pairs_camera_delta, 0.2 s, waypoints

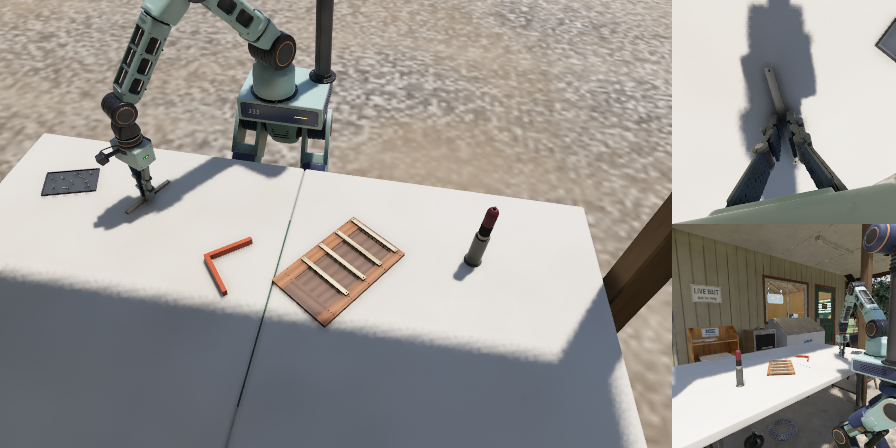R -542 -92 1396, -5 67 74, -84 -43 33, 10. Base. Camera 1035, 5 -66 -75

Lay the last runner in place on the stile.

position x=+0 y=-1 z=-2 grip=-10
